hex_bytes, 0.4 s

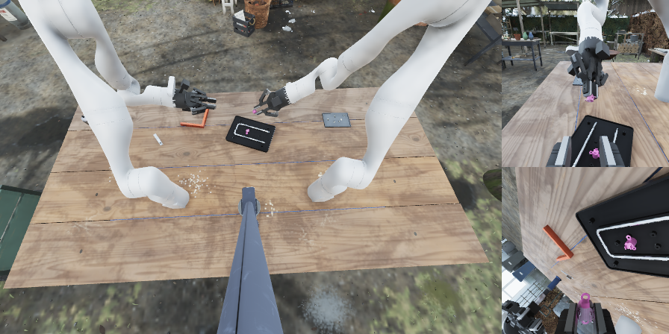R 39 628 533, -83 56 -4, 43 59 -68, 14. L -179 586 530, 96 28 7, 8 -1 -100, 27. Camera 800, 0 93 36, 100 0 0

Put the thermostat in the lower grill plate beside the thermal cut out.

85D91092D4E9A97656FFF6BD8436098765C7433C22
